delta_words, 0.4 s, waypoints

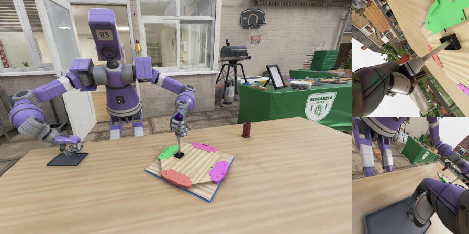R -519 451 684, 4 100 3, 82 -5 56, 0, tips 17 40 106, 19 50 107, 7 44 66, -10 41 59. L 41 299 602, 54 7 -84, 84 -4 54, 0, tips 35 -64 102, 20 -37 68, 5 -36 68, -9 -33 62. Base. Camera 464, -1 36 93, 100 3 0

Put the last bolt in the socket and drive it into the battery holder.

R left 4 up 8 near 6 cw 3t500499499i499504500m500500501r500500503 L left 30 up 20 tipaway 1 cw 1 tipleft 6t499498499i501493489m501490491r499490491 B500500500
